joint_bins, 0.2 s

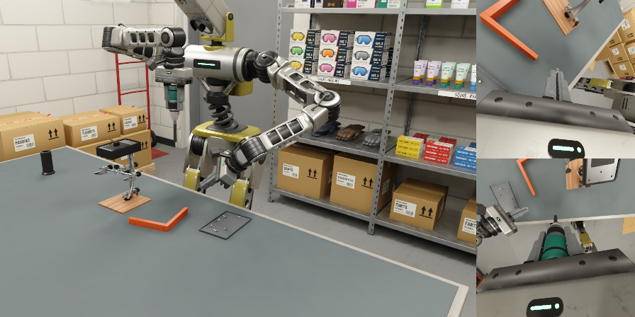R joints 107 4 -89 87 -74 93 -97, 390 57 325, 1 -1 -100, 0 -100 1, 34. L joints 49 64 -76 98 -59 46 -47, 411 185 92, 8 -75 -66, -82 -42 38, 2. Torso joints 434. Base. Camera 1419 835 595, -83 -44 -33, -48 88 2

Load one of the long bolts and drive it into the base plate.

124 110 125 115 124 124 132 0 99 124 152 129 167 124 53 0 128 128 128 128
